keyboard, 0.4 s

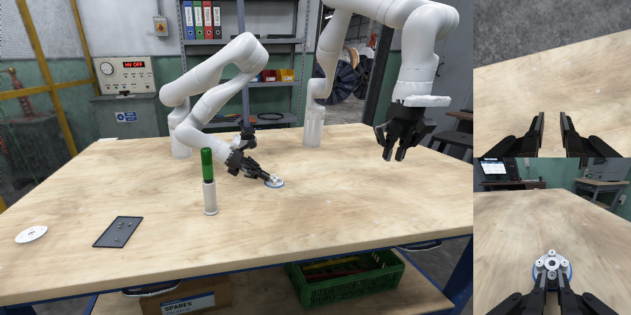R 87 382 706, 85 53 -6, -7 1 -100, 13. L 433 245 567, 0 100 0, -100 0 8, 24. Camera 415, -1 40 92, 100 2 0

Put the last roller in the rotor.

R> f3 x13
